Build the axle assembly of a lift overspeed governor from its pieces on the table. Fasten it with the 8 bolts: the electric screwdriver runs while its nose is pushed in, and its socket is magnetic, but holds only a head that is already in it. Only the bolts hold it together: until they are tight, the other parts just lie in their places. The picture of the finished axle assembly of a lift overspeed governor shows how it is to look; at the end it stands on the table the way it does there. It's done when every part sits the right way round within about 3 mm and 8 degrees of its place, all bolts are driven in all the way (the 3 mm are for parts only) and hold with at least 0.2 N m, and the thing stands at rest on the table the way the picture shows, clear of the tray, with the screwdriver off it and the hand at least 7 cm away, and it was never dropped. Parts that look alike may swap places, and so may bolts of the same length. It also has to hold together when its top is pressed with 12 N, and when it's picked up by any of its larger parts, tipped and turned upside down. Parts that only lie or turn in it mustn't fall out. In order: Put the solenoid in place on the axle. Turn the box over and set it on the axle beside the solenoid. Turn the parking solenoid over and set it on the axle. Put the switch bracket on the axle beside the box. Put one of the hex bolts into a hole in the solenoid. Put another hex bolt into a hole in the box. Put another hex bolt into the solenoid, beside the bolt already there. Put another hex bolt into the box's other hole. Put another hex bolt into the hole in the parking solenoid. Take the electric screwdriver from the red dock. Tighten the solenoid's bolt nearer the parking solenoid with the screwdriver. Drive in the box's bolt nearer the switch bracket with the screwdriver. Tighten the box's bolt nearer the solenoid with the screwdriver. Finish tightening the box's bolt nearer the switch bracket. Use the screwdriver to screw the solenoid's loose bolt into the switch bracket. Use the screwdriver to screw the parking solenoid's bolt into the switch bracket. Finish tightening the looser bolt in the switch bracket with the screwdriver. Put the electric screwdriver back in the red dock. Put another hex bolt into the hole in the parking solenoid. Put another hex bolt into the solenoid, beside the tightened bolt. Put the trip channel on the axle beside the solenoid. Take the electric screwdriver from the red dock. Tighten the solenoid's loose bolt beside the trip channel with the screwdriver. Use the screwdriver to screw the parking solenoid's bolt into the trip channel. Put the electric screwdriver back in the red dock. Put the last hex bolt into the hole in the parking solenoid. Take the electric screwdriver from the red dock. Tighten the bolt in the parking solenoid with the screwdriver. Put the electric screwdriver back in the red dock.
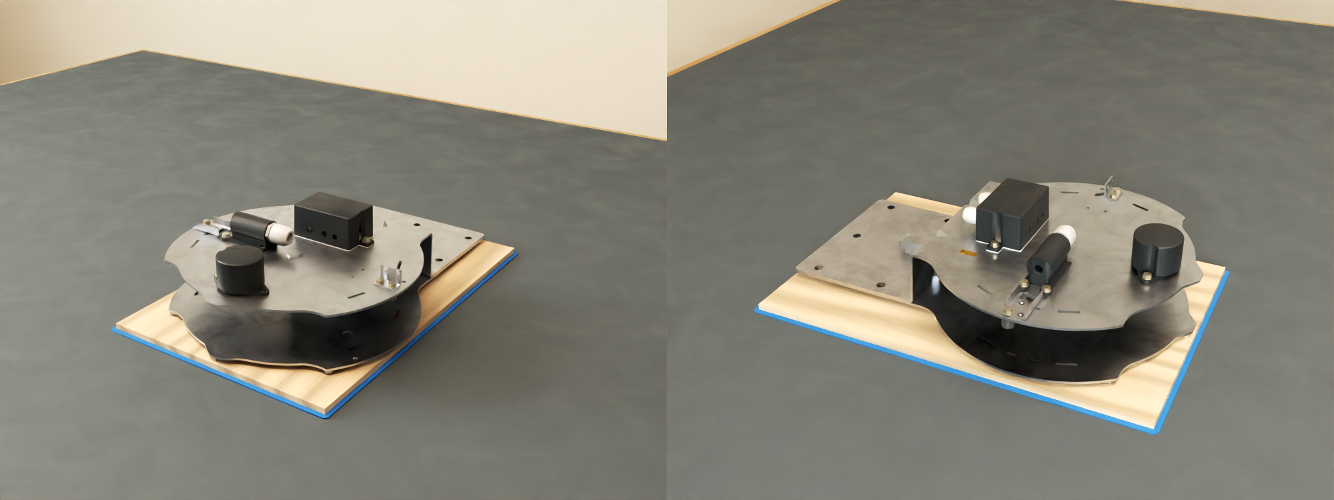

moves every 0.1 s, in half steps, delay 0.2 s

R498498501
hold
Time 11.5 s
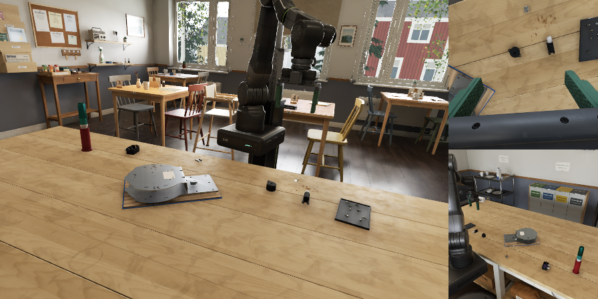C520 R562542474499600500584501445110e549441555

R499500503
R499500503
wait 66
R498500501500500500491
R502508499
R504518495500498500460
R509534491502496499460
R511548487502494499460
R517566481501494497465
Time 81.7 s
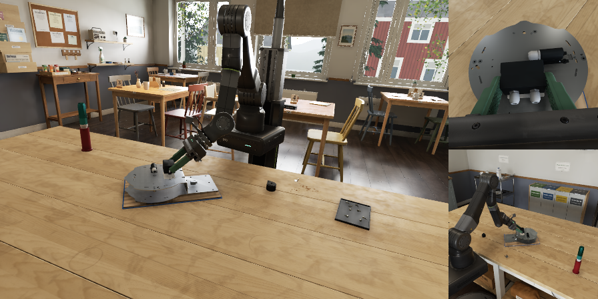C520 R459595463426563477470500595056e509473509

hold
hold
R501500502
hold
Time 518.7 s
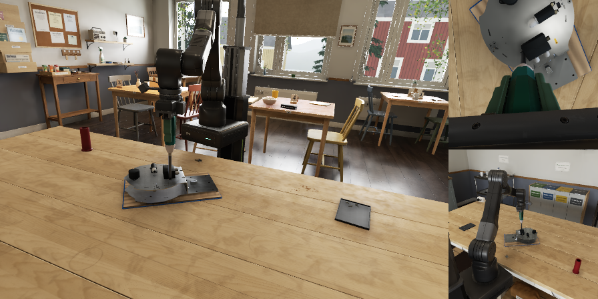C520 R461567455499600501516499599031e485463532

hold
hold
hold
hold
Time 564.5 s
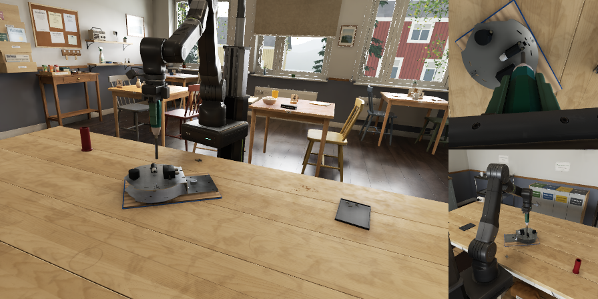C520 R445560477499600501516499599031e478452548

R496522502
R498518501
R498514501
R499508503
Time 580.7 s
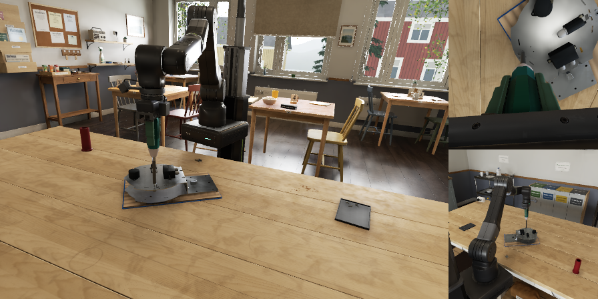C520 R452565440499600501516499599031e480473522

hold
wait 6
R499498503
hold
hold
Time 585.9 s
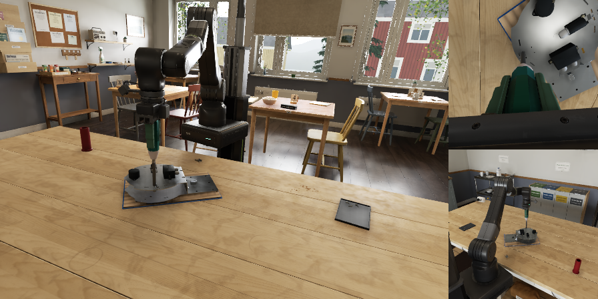C520 R452567440499600501516499599031e480474521

hold
R499498503
R499496503
R499494503
hold
R497492504
hold
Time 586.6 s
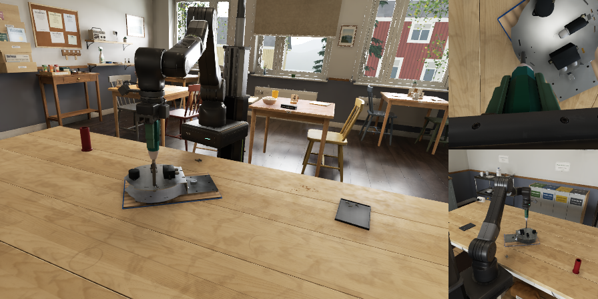C520 R452567440499600501516499599031e480474521

hold
R499498503
hold
R499500503
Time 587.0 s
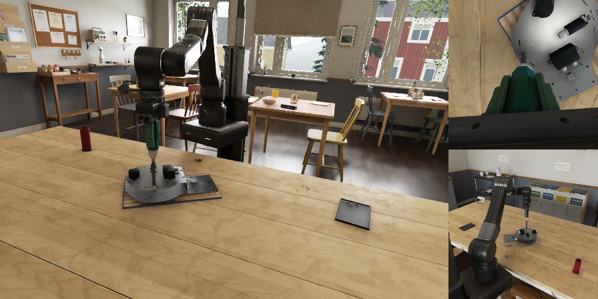C520 R452567440499600501516499599031e479474522

R499500503
R499500503
hold
R499500503
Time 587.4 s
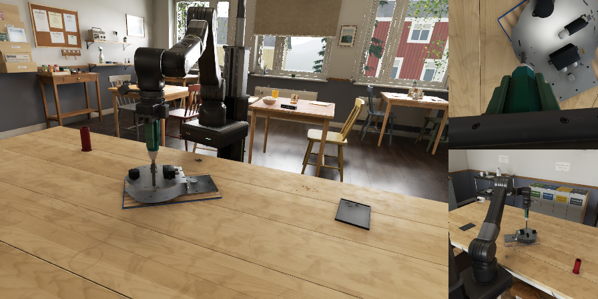C520 R452567440499600501516499599031e479474522

hold
hold
hold
hold
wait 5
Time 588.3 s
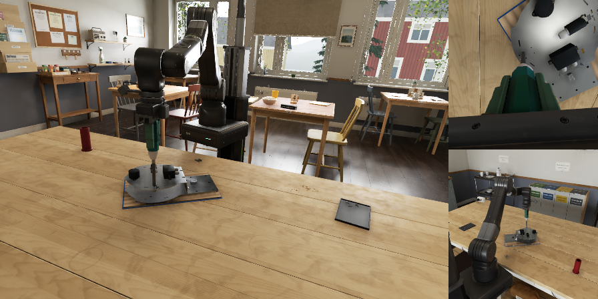C520 R452567440499600501516499599031e479474521

hold
hold
hold
hold
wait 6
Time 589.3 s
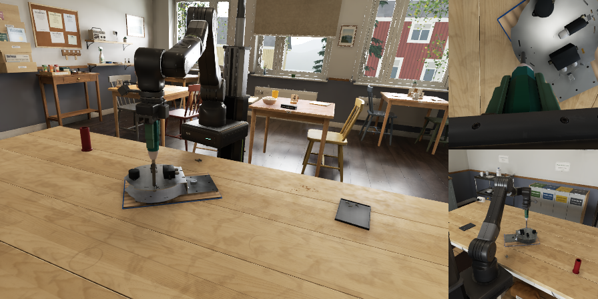C520 R452567440499600501516499599031e479474521

hold
hold
hold
hold
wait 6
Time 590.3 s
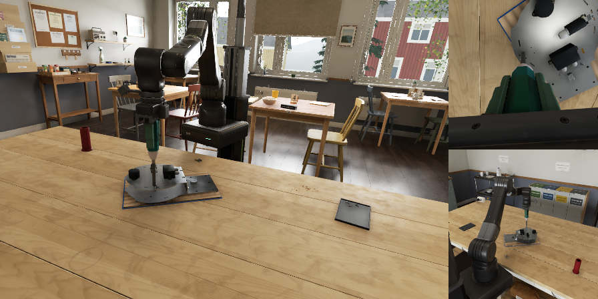C520 R452567440499600501516499599031e479474521

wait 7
R499502503
R501504502
R501506502
R499506503
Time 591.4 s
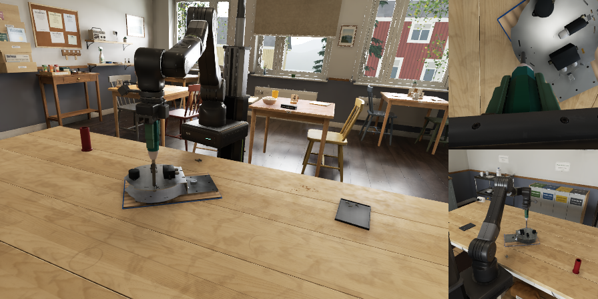C520 R452567440499600501516499599031e479474521

R499506503
hold
hold
hold
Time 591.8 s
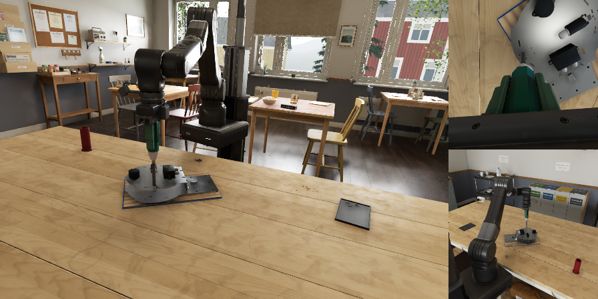C520 R452568440499600501516499599031e479474521

hold
hold
hold
hold
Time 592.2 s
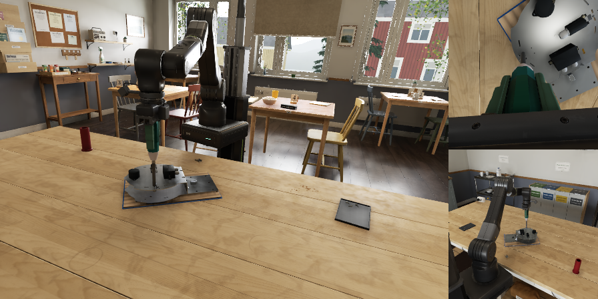C520 R452568440499600501516499599031e479475521

hold
hold
hold
hold
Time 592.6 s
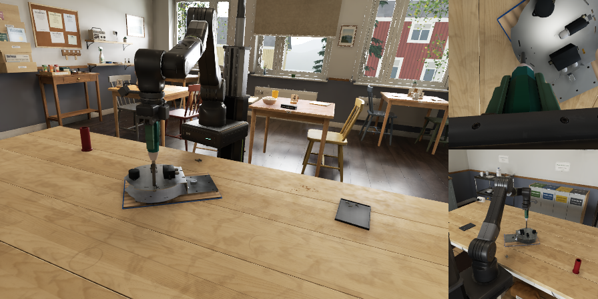C520 R452568440499600501516499599031e479475521

hold
hold
hold
hold
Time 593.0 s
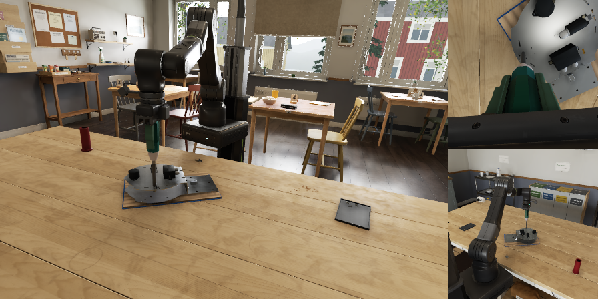C520 R452568440499600501516499599031e479475521

hold
hold
R499500503
R499496503
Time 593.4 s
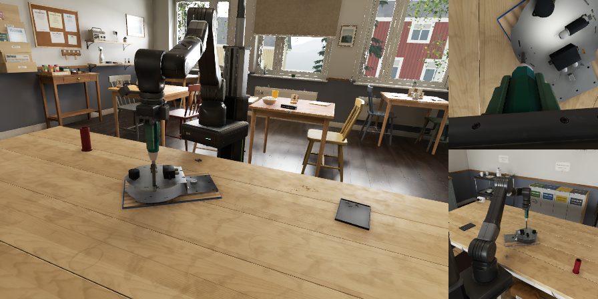C520 R452568440499600501516499599031e479475521

R499496503
R499496503
hold
hold
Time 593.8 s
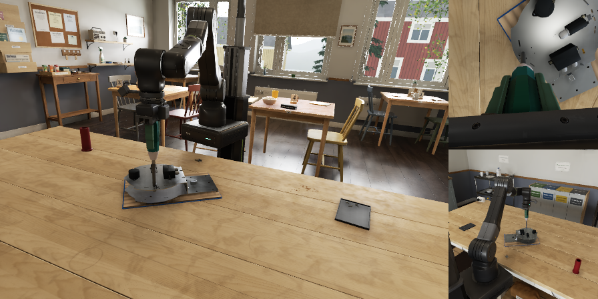C520 R452568440499600501516499599031e479474521

hold
hold
hold
hold
hold
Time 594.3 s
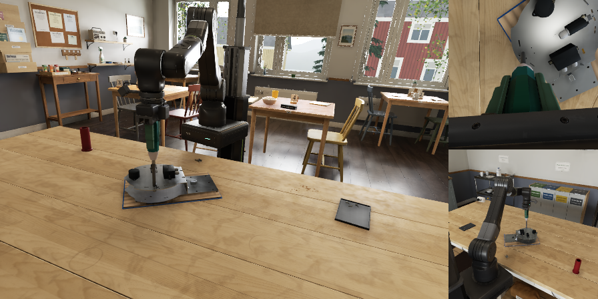C520 R452568440499600501516499599031e479474521

hold
hold
hold
hold
hold
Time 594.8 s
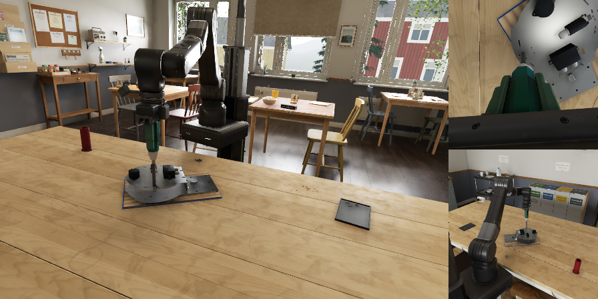C520 R452568440499600501516499599031e479474521

hold
hold
hold
hold
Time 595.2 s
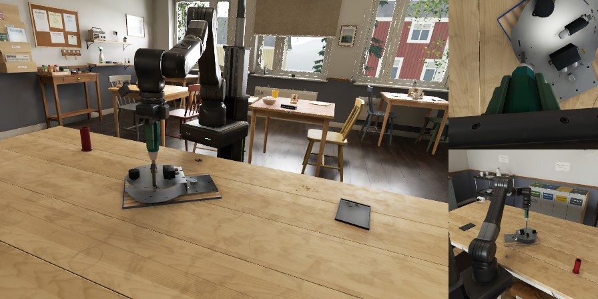C520 R452568440499600501516499599031e479474521

hold
hold
hold
hold
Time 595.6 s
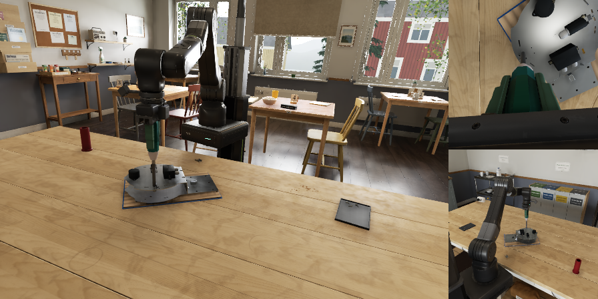C520 R452568440499600501516499599031e479474521

hold
hold
hold
hold
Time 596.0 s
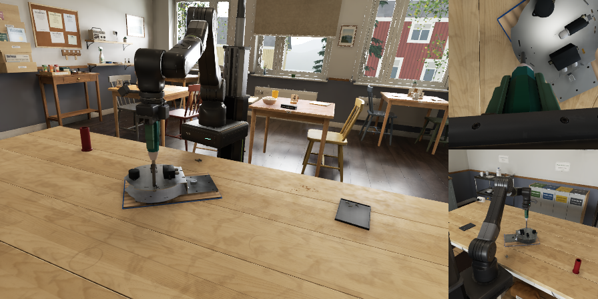C520 R452568440499600501516499599031e479474521

hold
hold
hold
hold
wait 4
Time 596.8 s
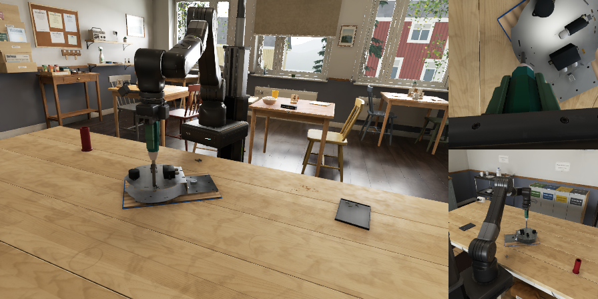C520 R452568440499600501516499599031e479474521

hold
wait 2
R499494503
R499490503
R496484505
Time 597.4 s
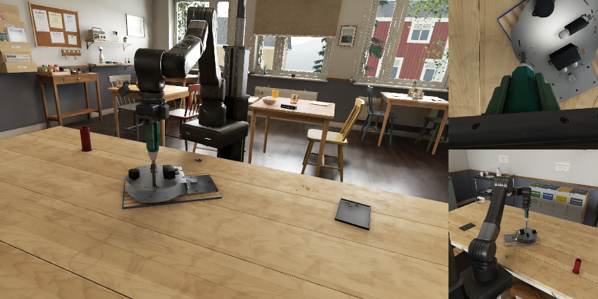C520 R452568440499600501516499599031e479474521

R487474514
R477468524
R464464538
R453464551
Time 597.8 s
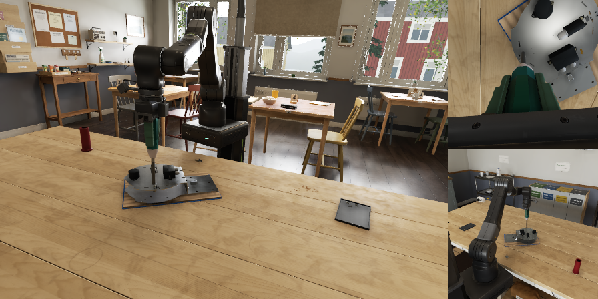C520 R451565441499600501516500599031e479473523

R444470560
R441480562
R446492555
R457500547
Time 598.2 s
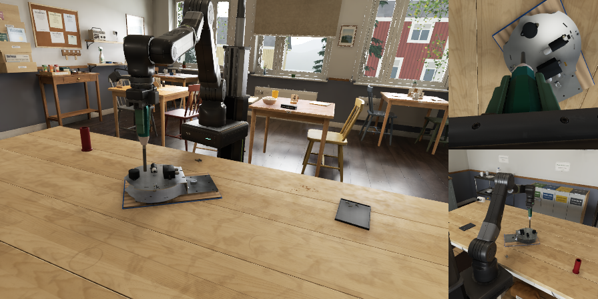C520 R441559450499600501516500599031e475466530

R472502532
R484502520
R494500510
hold
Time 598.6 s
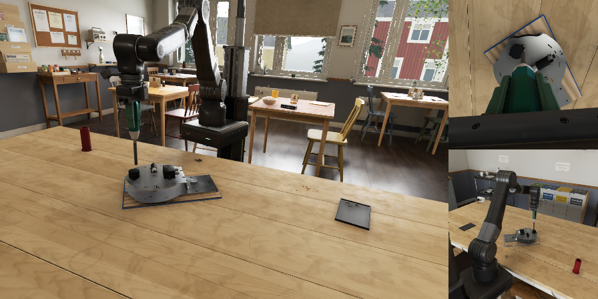C520 R432559460499600501516500599031e471462535

hold
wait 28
R499498503
R497502504
R495508503
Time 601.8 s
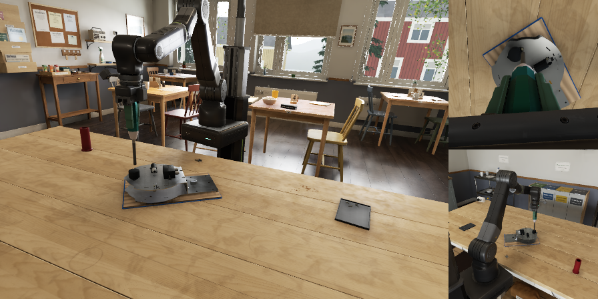C520 R431559461499600501516499599031e470462536

R495516503
R496522502
R498520501
R500514500
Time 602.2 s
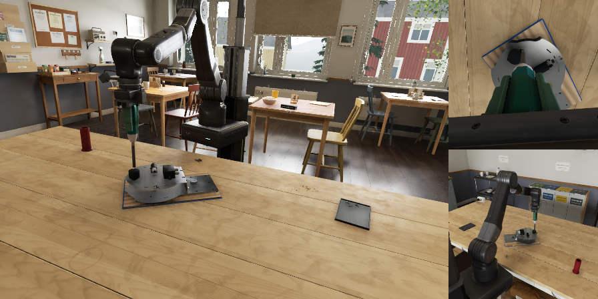C520 R430563461499600501516499599031e470463535

R500508500
R501506502
R499504503
R501504502
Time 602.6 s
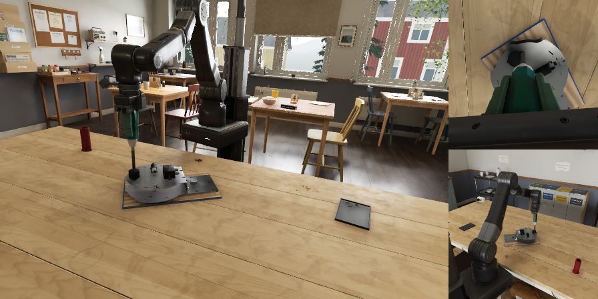C520 R430566460499600501516499599031e469465533

R501506502
R501506502
hold
hold
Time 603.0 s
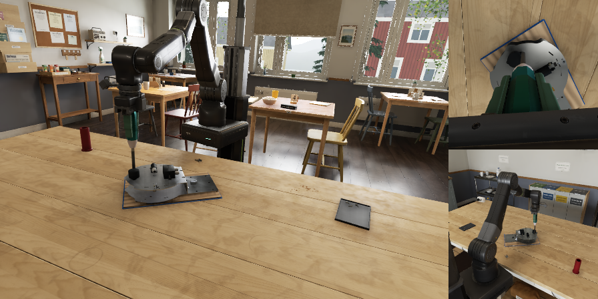C520 R430567461498600501516499599031e469465533

R501502502
hold
R501500502
hold
R501500502
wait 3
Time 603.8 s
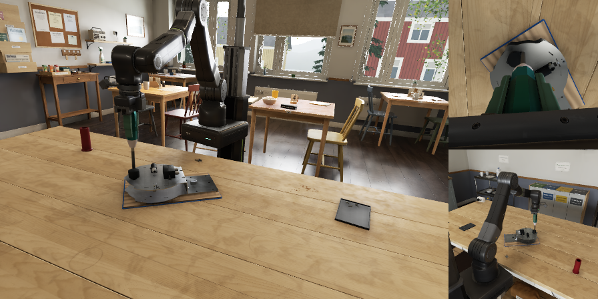C520 R430567461498600501516499599031e469465533

hold
hold
hold
hold
